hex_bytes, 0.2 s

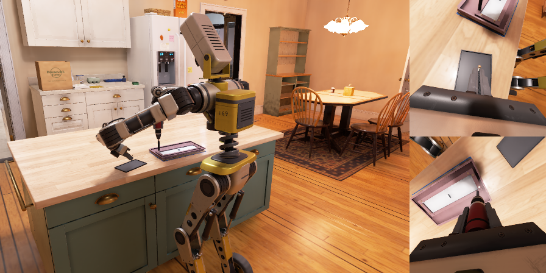R -267 447 1606, 0 100 0, -93 0 -36, 35. L -391 568 1411, 43 73 52, 77 0 -64, 2. Base. Camera 620, 1 30 95, 100 -2 0

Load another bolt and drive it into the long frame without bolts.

8027FD827800800800FFF7FC7FF7FE8018047F1FFF800800800
